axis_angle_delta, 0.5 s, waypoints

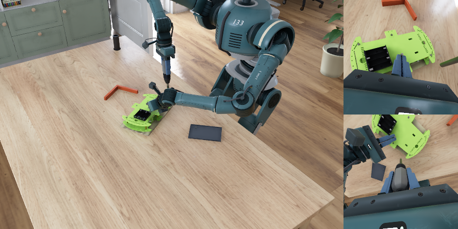R 406 -73 235, 0 12 -99, -15 -98 -12, 32. L 498 -52 73, 1 -72 -69, -100 -1 0, 2. Base. Camera 1107 1067 1017, -43 -67 -61, -84 54 0

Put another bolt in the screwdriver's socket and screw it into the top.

right position: 1.7 7.2 1.2; rotation: 0.59 0.22 -0.78 31.5; gripper: 0.0
left position: -3.9 8.7 1.6; rotation: 0.99 0.13 0.07 3.1; gripper: 0.0
base: 0.0 0.0 0.0
